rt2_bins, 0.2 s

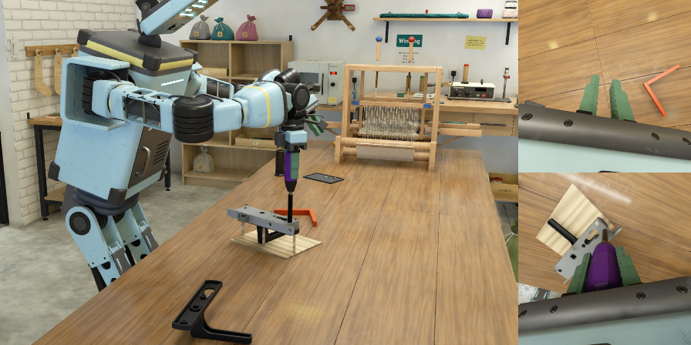R 536 -136 243, 1 0 -100, 50 -87 0, 34. L 538 351 276, 57 0 -82, -41 -87 -29, 17. Base. Camera 831 -1681 637, -24 94 -24, 97 24 1

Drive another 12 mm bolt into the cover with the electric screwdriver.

0 128 128 131 128 128 128 255 128 128 128 128 128 128 215 128 128 128
